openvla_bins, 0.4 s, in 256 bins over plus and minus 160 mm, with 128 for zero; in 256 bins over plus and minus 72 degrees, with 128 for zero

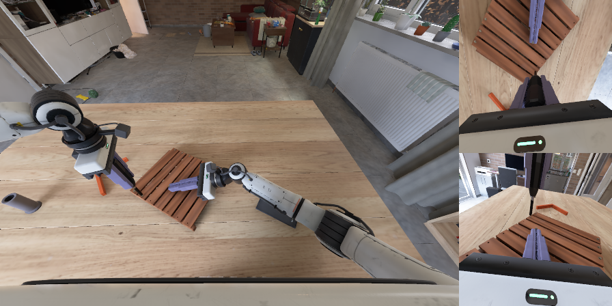R -212 130 579, -95 23 23, -3 -77 64, 2. L -323 86 486, 0 65 76, 32 72 -61, 29. Base. Head 0 50. Camera 577, 0 -64 -77

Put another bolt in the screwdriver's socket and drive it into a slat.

129 120 119 128 126 130 1 156 101 107 128 128 128 0 128 128 128 128 128
